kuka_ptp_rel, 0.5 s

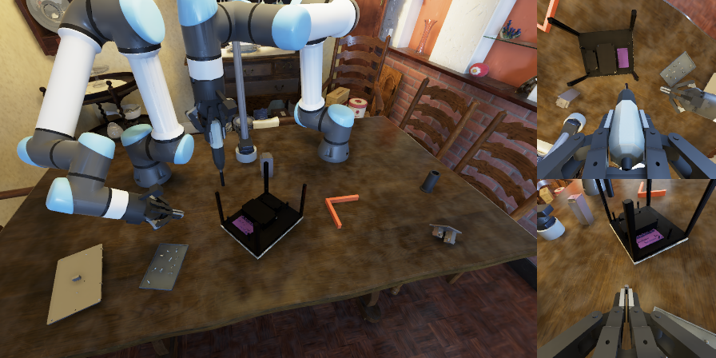R joints -23 1 129 94 56 50, 416 -274 876, -23 71 -66, 97 17 -16, 2. L joints 47 15 72 87 89 -103, 370 -114 1117, -1 -2 -100, 50 -87 1, 32. Camera 957 -89 1446, -74 15 -66, 20 98 0

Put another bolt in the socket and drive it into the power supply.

R: PTP_REL {A1 -0.45, A2 5.68, A3 -2.82, A4 -19.11, A5 -4.10, A6 -21.33}
R: GRIP(0.4)
L: PTP_REL {A1 6.23, A2 9.28, A3 -17.11, A4 -8.04, A5 0.70, A6 6.29}
L: GRIP(22.5)
